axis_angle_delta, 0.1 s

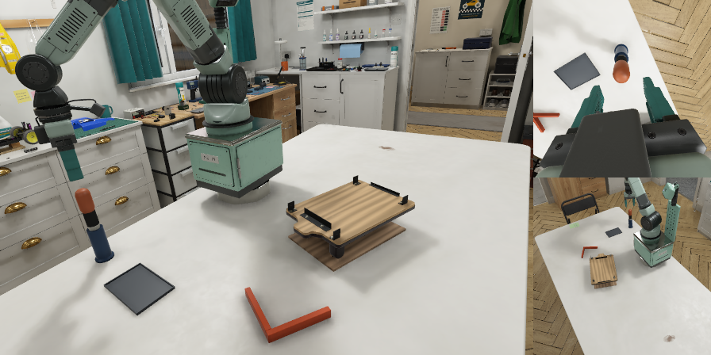R -85 -481 255, 0 -1 -100, -94 35 0, 62. Camera 717 -763 517, -57 71 -41, 80 59 -8

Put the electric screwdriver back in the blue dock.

position: 0.1 0.0 0.8; rotation: 0.99 -0.09 -0.06 0.2
